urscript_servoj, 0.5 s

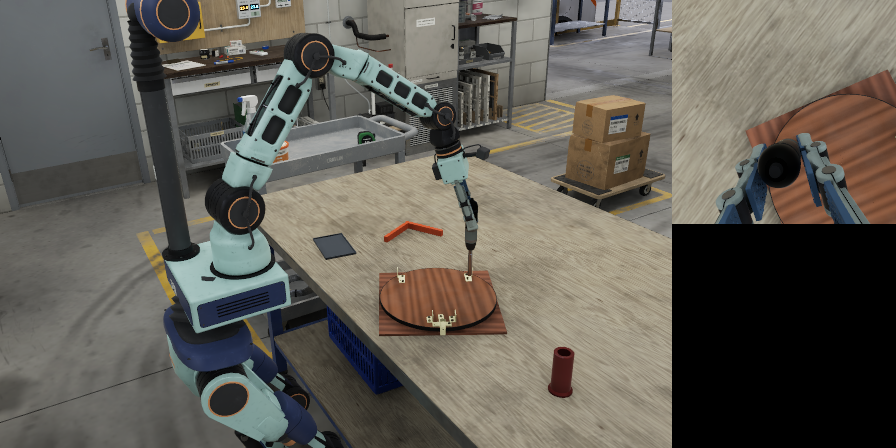R joints -4 30 -10 96 -7 39 39, 608 -84 959, 25 -18 -95, -62 -78 -1, 30. Torso joints 331. Base. Camera -314 -1274 1635, 38 83 -41, 90 -44 -6
servoj([-0.0667, 0.5180, -0.1768, 1.6813, -0.1143, 0.6888, 0.6732])
rq_move(199)
set_torso([0.331])
set_base([0.000, 0.000, 0.0000])

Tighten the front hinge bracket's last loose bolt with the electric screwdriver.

servoj([-0.0785, 0.5199, -0.1801, 1.7013, -0.1189, 0.6687, 0.6879])
rq_move(227)
